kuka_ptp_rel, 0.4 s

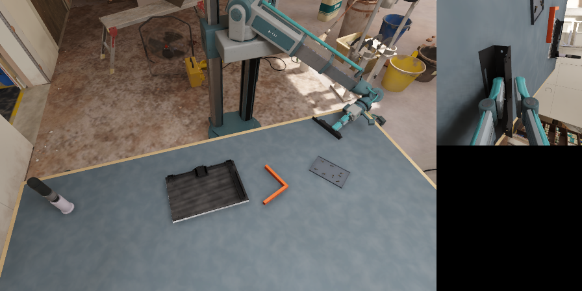R joints -48 67 143 143 -53 -104 -146, 577 312 30, 28 -85 -45, 15 -42 90, 12. Torso joints 690. Base. Camera 1178 -421 909, -59 14 -79, 26 96 -3

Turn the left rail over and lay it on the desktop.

PTP_REL {A1 0.54, A2 0.22, A3 -2.8, A4 -2.7, A5 -0.09, A6 0.58, A7 -0.15}
GRIP(0.4)
